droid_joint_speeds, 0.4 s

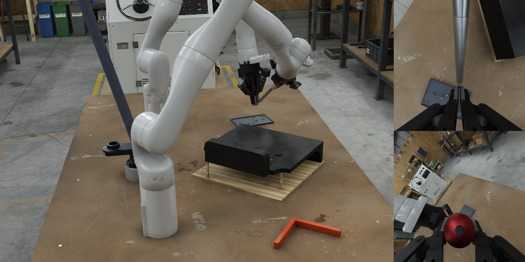R joints 31 39 0 96 -93 44 -104, 506 193 245, 9 87 -48, 60 -43 -68, 37. L joints -36 26 -37 122 8 31 53, 428 323 126, 12 -18 -98, -84 -55 0, 2. Camera 100 -1606 814, 5 92 -38, 100 -7 -4

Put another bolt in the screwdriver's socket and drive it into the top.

[0.00, 0.00, 0.00, 0.00, 0.00, 0.00, 0.00, 0.68, 0.03, -0.05, 0.01, 0.02, -0.01, -0.03, -0.04, 0.99]
